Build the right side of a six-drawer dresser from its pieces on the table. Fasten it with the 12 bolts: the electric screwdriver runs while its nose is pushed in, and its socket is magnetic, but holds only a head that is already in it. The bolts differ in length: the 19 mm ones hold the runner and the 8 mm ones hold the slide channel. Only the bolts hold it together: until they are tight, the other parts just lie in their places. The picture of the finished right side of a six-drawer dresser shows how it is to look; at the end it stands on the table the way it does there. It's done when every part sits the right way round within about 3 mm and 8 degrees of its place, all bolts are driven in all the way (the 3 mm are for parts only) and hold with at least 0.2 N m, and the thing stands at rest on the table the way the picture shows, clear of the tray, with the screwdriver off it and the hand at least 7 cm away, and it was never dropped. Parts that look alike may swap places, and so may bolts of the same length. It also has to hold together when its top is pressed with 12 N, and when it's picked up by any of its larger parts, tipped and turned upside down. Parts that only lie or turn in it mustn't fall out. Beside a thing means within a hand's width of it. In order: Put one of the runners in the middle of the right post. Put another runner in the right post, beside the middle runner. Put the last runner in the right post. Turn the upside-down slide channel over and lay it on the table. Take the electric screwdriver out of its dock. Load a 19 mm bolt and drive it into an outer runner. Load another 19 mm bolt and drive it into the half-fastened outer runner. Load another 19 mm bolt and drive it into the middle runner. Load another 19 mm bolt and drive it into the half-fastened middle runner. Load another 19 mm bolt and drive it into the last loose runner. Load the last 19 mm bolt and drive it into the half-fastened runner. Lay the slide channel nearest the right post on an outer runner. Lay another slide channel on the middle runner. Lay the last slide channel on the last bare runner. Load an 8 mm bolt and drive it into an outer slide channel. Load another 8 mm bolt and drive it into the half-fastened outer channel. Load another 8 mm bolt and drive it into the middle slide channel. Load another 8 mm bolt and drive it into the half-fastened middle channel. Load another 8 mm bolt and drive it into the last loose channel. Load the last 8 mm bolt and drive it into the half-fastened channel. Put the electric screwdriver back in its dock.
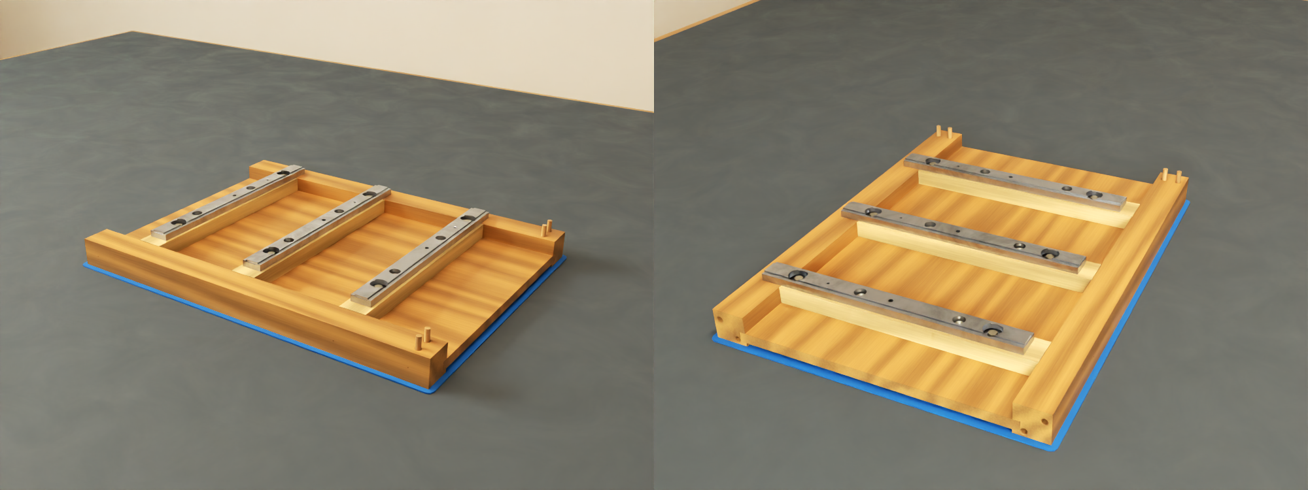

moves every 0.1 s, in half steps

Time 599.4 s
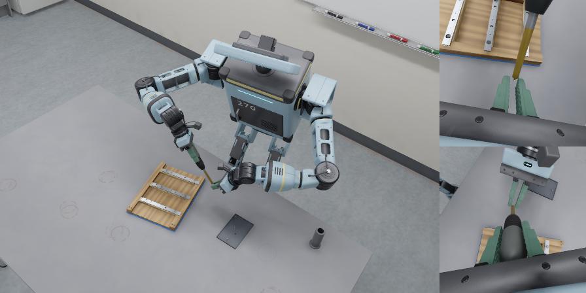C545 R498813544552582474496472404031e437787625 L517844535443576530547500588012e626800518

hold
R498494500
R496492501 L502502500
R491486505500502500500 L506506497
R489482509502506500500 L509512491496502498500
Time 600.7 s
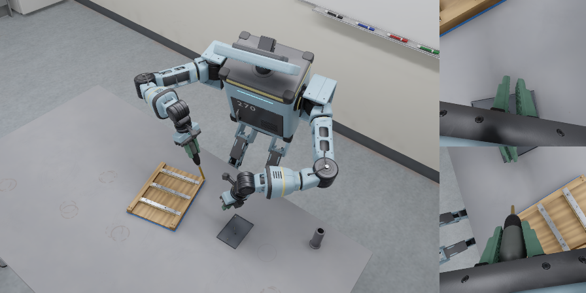C545 R495811549532593484429512431031e437778620 L532853510474596514587517545012e622791515

R501510508531574508500 L539520428473554474500
R501512508529574510500 L539518432477552473500e468474498
R499512508525576511500 L531512445483542478500
R499512508523576513500 L521508460488530484500
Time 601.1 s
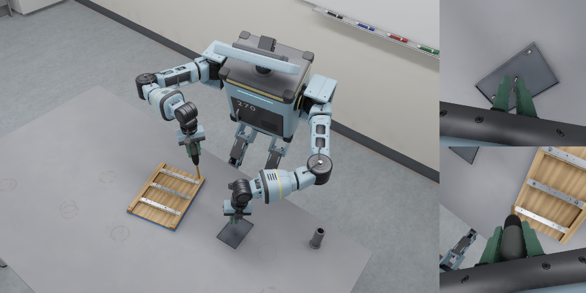C545 R495813550517598491402515484031e440775615 L540856496495600503600504508012e616786514

R501514510518574514500 L513506479493516491500
R501512508514572516500 L505500493
R501510506510560513500
R501508504507542509500 L500500500500500500500
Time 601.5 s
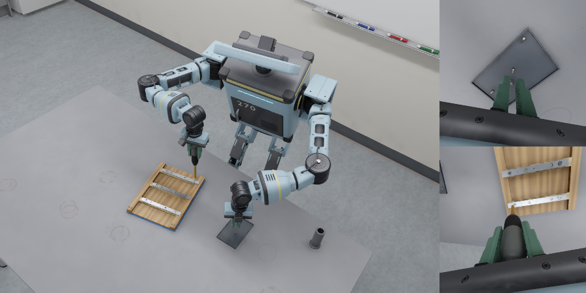C545 R495817552503600498407503537031e442773609 L542857493500600500600500500012e614786514

R502504502505524505500e505492493
hold
R500498500
R500500502
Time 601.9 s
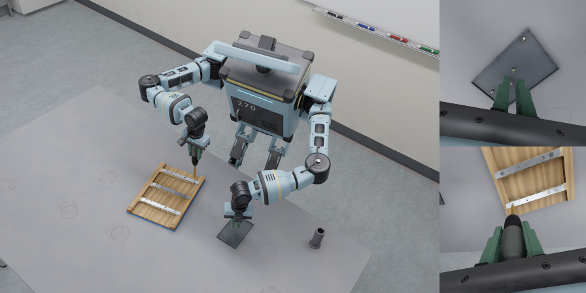C545 R495817552500600501412500547031e443772608 L542857493500600500600500500012e614786514

hold
hold
hold
hold
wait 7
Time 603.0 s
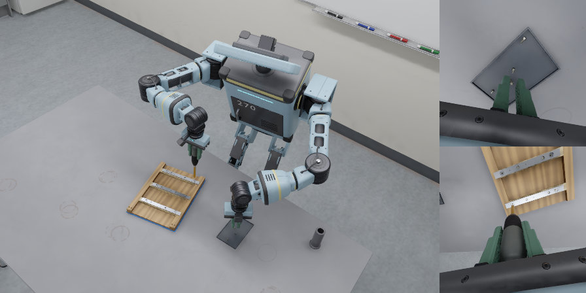C545 R495817552500600501411500546031e443772608 L542857493500600500600500500012e614786514

hold
hold
hold
hold
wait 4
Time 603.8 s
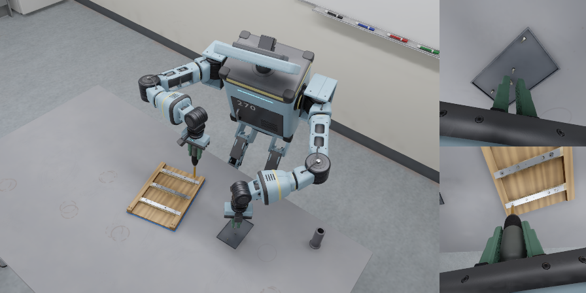C545 R495817552500600501411500546031e443772608 L542857493500600500600500500012e614786514

hold
hold
hold
hold
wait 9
